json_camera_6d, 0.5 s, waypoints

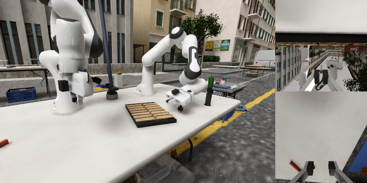R -234 34 512, -2 97 24, 75 18 -64, 30. L 199 64 852, -89 42 -19, 32 25 -92, 6. Camera 355, 2 -97 -25
{"right": {"position": [-0.234, 0.034, 0.512], "rotation": [0.667, -0.169, 0.726, 0.745, 0.177, -0.643], "gripper": 0.030}, "left": {"position": [0.199, 0.064, 0.852], "rotation": [0.335, 0.873, 0.355, 0.315, 0.252, -0.915], "gripper": 0.006}}

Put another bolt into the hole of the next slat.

{"right": {"position": [-0.235, 0.034, 0.512], "rotation": [0.667, -0.171, 0.725, 0.745, 0.177, -0.644], "gripper": 0.030}, "left": {"position": [0.181, 0.083, 0.842], "rotation": [0.281, 0.900, 0.332, 0.294, 0.248, -0.923], "gripper": 0.006}}
